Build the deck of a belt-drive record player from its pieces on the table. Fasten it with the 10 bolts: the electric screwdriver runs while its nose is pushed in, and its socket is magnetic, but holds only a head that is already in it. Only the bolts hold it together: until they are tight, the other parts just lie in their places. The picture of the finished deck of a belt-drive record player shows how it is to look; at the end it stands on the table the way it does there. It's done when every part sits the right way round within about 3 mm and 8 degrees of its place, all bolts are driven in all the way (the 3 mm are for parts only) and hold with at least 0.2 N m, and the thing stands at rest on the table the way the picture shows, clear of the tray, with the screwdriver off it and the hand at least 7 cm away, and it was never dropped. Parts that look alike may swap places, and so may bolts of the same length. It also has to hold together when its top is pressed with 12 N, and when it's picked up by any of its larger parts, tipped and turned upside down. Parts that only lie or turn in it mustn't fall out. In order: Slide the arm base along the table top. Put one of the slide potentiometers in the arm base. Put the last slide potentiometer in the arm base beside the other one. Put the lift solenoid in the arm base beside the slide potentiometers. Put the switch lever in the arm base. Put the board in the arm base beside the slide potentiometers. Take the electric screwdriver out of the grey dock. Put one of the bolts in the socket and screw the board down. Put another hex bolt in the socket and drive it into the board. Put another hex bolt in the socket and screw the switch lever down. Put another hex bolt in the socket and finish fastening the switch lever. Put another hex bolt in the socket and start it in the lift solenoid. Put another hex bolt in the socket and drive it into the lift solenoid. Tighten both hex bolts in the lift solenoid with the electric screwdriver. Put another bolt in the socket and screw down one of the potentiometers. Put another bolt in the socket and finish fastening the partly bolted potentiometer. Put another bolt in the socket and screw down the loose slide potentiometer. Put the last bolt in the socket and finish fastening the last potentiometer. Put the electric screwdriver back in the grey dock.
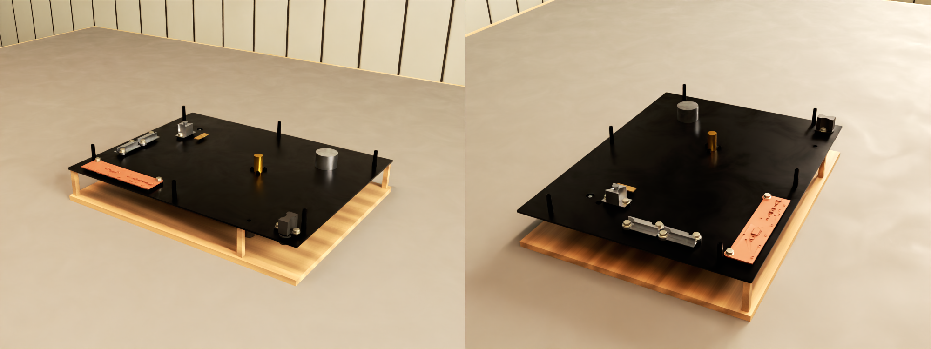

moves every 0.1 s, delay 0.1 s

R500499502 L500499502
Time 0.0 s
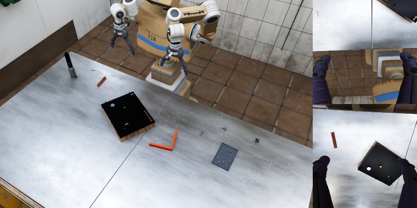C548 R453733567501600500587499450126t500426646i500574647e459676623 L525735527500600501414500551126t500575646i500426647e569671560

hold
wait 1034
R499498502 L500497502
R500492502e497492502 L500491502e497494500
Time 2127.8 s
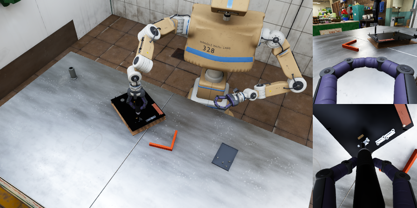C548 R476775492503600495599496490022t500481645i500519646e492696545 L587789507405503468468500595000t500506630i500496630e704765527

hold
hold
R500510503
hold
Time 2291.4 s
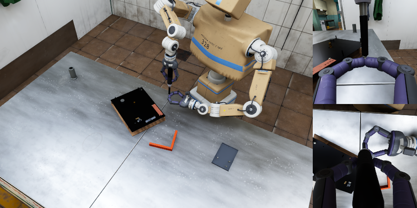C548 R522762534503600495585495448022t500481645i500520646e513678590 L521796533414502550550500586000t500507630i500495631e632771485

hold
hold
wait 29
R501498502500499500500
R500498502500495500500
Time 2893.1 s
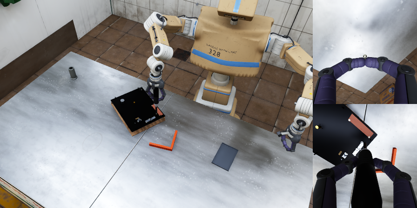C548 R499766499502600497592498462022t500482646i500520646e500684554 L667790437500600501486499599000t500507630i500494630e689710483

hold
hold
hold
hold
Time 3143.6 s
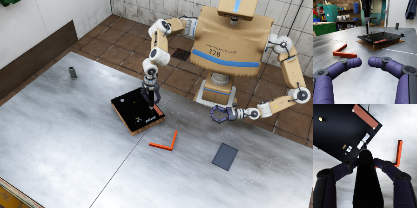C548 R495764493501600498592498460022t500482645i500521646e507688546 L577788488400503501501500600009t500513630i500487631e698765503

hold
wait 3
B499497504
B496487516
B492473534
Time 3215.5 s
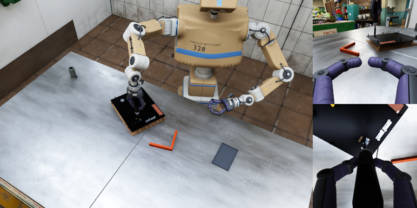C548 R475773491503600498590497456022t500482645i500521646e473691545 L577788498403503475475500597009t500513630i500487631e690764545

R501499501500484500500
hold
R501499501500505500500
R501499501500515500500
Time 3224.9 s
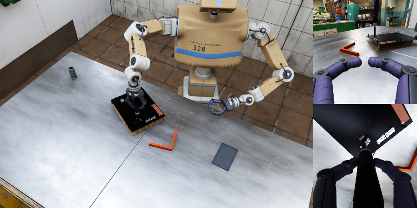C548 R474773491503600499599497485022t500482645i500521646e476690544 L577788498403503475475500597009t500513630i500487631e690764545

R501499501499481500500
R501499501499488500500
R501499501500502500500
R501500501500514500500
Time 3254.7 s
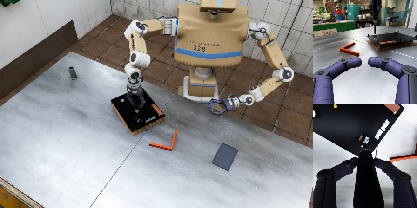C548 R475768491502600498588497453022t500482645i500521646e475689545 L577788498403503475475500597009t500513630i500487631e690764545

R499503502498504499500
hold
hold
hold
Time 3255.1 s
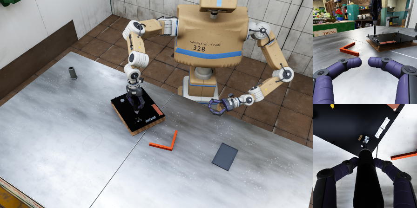C548 R474769491503600496586495449022t500482645i500521646e473690546 L577788498403503475475500597009t500513630i500487631e690764545

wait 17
R501497502
R501498503
R501499503
R501501502
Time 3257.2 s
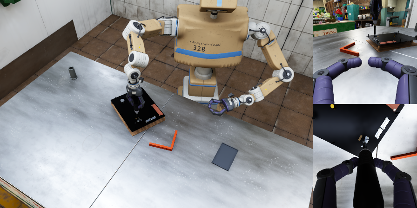C548 R474770491503600496586495449022t500482645i500521646e473690546 L577788498403503475475500597009t500513630i500487631e690764545

R502501501
R502501501
R502501502
R501501502
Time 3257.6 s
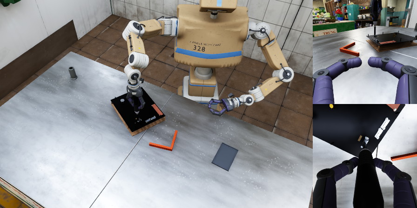C548 R475771491503600496586495449022t500482645i500521646e472690546 L577788498403503475475500597009t500513630i500487631e690764545

R501497501
hold
R501498501
hold
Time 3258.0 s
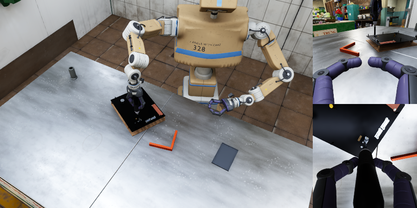C548 R475771491503600496586495449022t500482645i500521646e473690546 L577788498403503475475500597009t500513630i500487631e690764545

hold
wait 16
R501495502
R501491502
R501488501
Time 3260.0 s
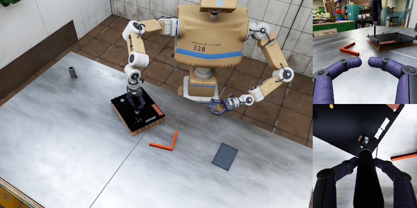C548 R475770491503600496586495449022t500482645i500521646e473690546 L577788498403503475475500597009t500513630i500487631e690764545

R501489501
hold
hold
hold
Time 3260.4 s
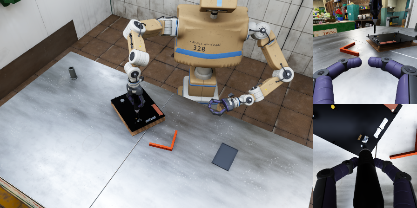C548 R475767491503600496586495449022t500482645i500521646e474689546 L577788498403503475475500597009t500513630i500487631e690764545

R501497502
R501497502
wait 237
R501500502500499501500
R500504502501496501500
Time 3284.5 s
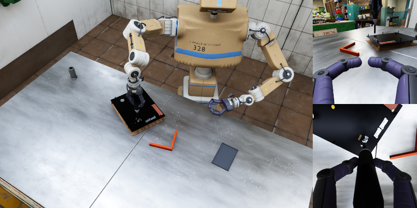C548 R475767491503600496586495449022t500482645i500521646e474689546 L577788498403503475475500597009t500513630i500487631e690764545

R500505503501495501500
hold
R501499502
hold
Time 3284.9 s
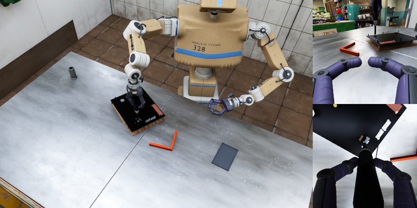C548 R474769491502600497589497454022t500482645i500521646e474689546 L577788498403503475475500597009t500513630i500487631e690764545

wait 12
Rt500527486
hold
hold
hold
hold
hold
hold
hold
hold
R501497500
hold
hold
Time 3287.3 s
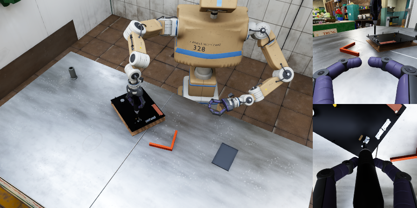C548 R474769491502600497588497453022t500482645i500521646e475690545 L577788498403503475475500597009t500513630i500487631e690764545

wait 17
R501498502
R501499502
R502499502
R502500503
R501501503
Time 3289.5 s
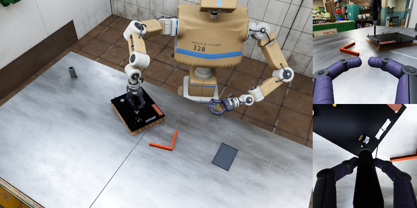C548 R475770491502600497588497454022t500482645i500521646e474690545 L577788498403503475475500597009t500513630i500487631e690764545

R501502502
R501501501
R502501501
R502502501
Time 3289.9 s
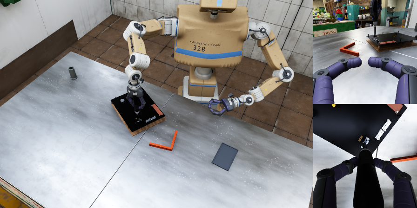C548 R475771491502600497588497453022t500482645i500521646e474691545 L577788498403503475475500597009t500513630i500487631e690764545

hold
R501500502
R501500502
R501501502
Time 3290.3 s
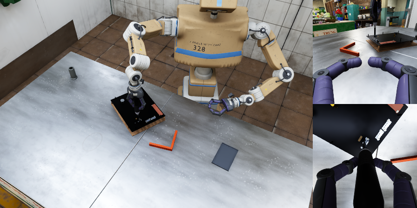C548 R475772491502600497588497453022t500482645i500521646e473691545 L577788498403503475475500597009t500513630i500487631e690764545

R501498502
hold
R501498501
hold
hold
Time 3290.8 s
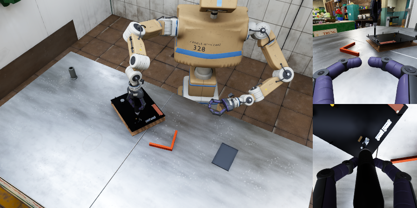C548 R475773491502600497588497453022t500482645i500521646e473691545 L577788498403503475475500597009t500513630i500487631e690764545

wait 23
R501497502
R501497502500497500500
R501498502500491500500
R500499502499486500500
R500499502499484500500
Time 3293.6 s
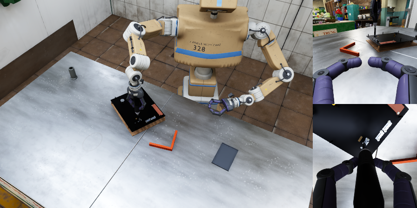C548 R475773491502600497592497461022t500482645i500521646e473691545 L577788498403503475475500597009t500513630i500487631e690764545

R500499502500488500500
R500499501500502500500
R500499501500513500500
R501499502500518500500
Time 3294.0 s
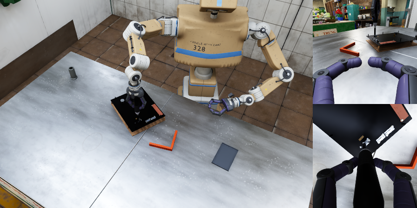C548 R475773491503600497595497468022t500482645i500521646e473691545 L577788498403503475475500597009t500513630i500487631e690764545

R501498502500519500500
R501498502500519500500
R501498501500518500500
R501498501500514500500
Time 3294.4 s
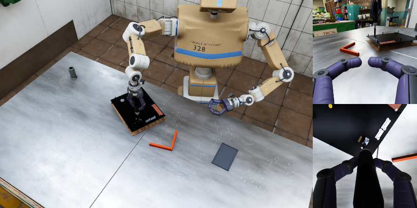C548 R475773491502600497582497443022t500482645i500521646e473692545 L577788498403503475475500597009t500513630i500487631e690764545

R502498501500507500500
R501498502500496500500
R501498502500487500500
R501498501500484500500
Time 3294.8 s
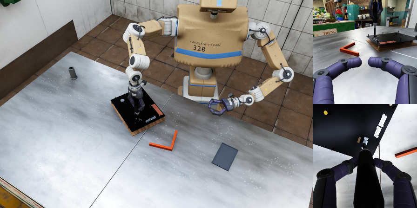C548 R475773491502600497580497440022t500482645i500521646e473692545 L577788498403503475475500597009t500513630i500487631e690764545

R501498500500486500500
hold
R501498502499498500500
R501498502
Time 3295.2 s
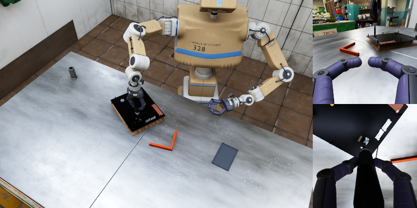C548 R475773490502600497588497454022t500482645i500521646e473692545 L577788498403503475475500597009t500513630i500487631e690764545

hold
R500498501500500500500
hold
hold
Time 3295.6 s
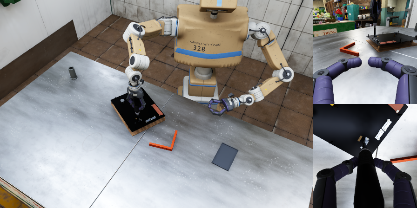C548 R475773491502600497589497454022t500482645i500521646e473692545 L577788498403503475475500597009t500513630i500487631e690764545

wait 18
Ri500459475
hold
hold
hold
R501497502
hold
R502497502500494500500
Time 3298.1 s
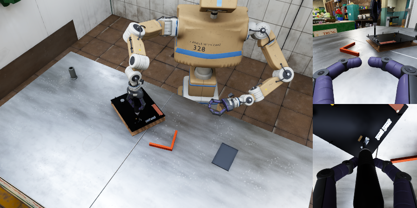C548 R475772491502600497589497454022t500482645i500521646e473692545 L577788498403503475475500597009t500513630i500487631e690764545

R502499501500488500500
R501499501500484500500
R501498502500484500500
R501498503500495500500
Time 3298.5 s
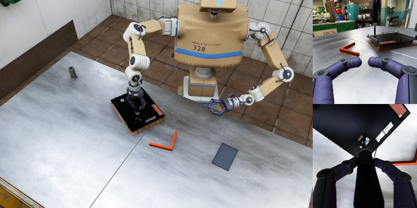C548 R475773491503600498595497470022t500482645i500521646e474691545 L577788498403503475475500597009t500513630i500487631e690764545

R501498502500510500500
R501499502500517500500e502501498
R501499502500519500500
R501499502500519500500
